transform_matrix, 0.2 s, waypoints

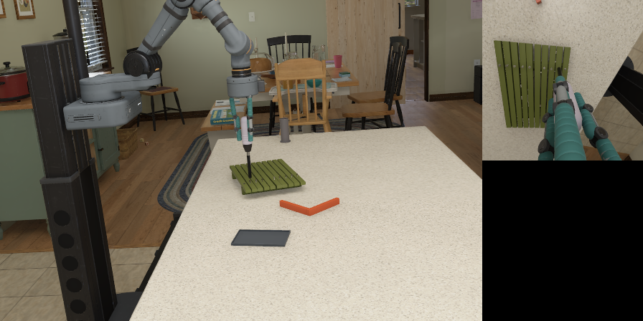R 555 -78 202, 0 0 -100, -45 -89 0, 33. Base. Camera 703 -1901 631, -9 96 -27, 99 7 -8
matrix: 0.893 -0.451 -0.002 0.555 -0.451 -0.893 -0.001 -0.078 -0.002 0.002 -1.000 0.202; gripper: 0.033
base: 0.000 0.000 0.000

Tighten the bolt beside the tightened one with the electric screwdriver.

matrix: 0.892 -0.451 -0.002 0.554 -0.451 -0.892 -0.001 -0.075 -0.001 0.002 -1.000 0.200; gripper: 0.000
